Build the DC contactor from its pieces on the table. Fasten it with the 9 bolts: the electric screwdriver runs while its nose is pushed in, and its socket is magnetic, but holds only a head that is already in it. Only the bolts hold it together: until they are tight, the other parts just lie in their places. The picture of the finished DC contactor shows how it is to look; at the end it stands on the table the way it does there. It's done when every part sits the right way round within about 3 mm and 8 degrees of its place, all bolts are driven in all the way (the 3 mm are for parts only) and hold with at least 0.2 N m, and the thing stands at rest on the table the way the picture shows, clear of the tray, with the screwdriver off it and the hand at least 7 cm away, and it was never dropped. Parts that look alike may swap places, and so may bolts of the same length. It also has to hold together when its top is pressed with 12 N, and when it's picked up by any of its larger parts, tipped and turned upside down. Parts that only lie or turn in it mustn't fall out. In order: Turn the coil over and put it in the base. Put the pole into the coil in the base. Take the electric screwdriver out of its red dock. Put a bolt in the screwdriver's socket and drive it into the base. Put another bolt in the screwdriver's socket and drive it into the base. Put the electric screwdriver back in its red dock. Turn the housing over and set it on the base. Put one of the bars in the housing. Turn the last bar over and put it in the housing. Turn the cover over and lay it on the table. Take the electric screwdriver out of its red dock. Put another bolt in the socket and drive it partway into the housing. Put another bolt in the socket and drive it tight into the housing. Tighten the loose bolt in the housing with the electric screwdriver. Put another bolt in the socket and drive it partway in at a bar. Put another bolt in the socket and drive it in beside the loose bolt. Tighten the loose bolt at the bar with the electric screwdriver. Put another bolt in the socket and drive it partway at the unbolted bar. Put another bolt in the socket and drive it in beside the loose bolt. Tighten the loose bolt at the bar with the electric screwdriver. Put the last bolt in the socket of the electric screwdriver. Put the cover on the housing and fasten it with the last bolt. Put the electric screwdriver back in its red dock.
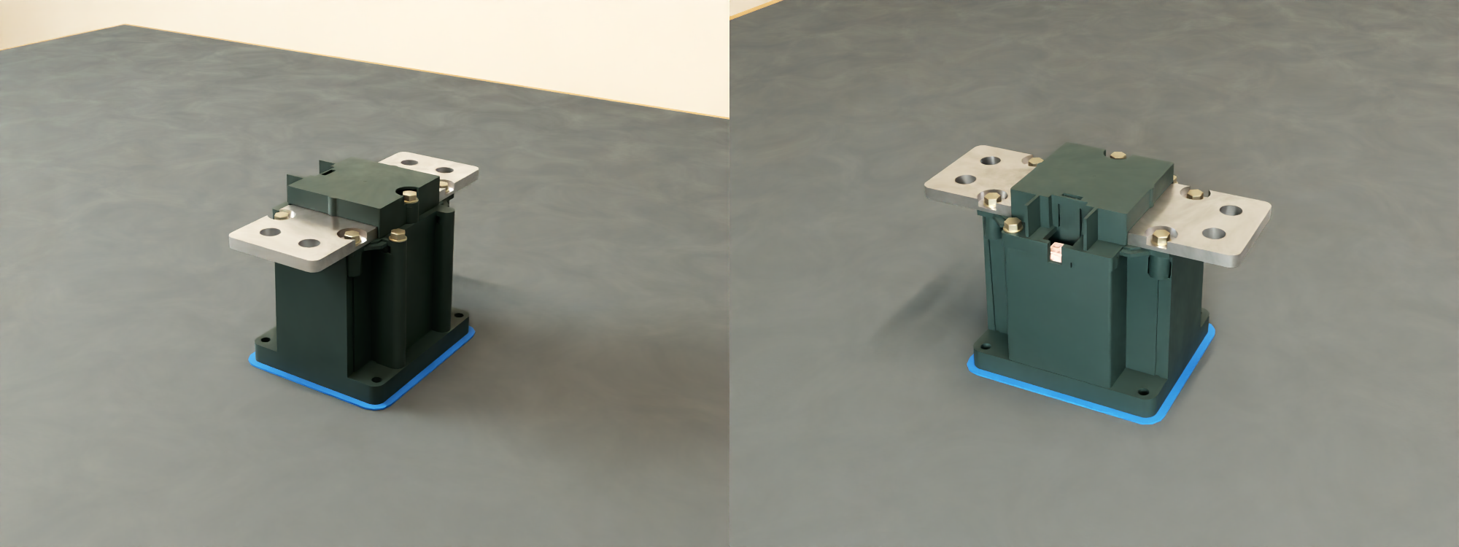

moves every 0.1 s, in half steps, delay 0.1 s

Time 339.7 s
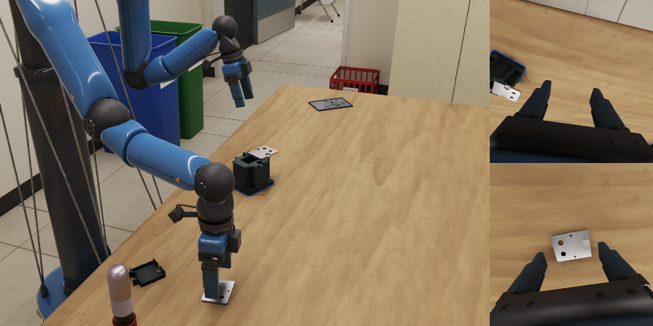C528 R482678456500600501522499598087e421609507 L496645628525596491536499593066e412627643

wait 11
R498502501
R498508501
R499516502
R501522502
R501522502
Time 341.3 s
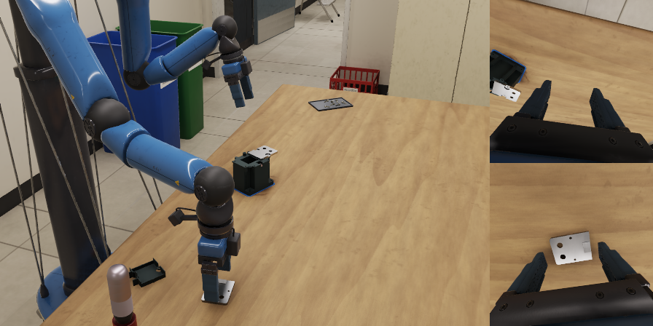C528 R482681456499600501522499598087e422609507 L496645628525596491536499593066e412627643

R501522502
R500516500
R499510498
hold
